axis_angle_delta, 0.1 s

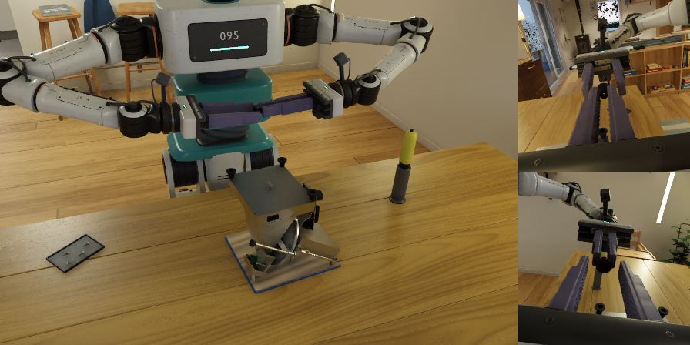R 349 -2 338, -1 100 -7, 100 1 0, 44. L 349 33 341, 1 -100 -7, -100 -1 0, 12. Base. Camera 1229 -258 753, -81 25 -53, 30 96 0

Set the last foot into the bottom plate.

right position: 0.0 0.2 0.0; rotation: -0.27 0.20 -0.94 0.1
left gripper: 1.0
base: 0.0 0.0 0.0
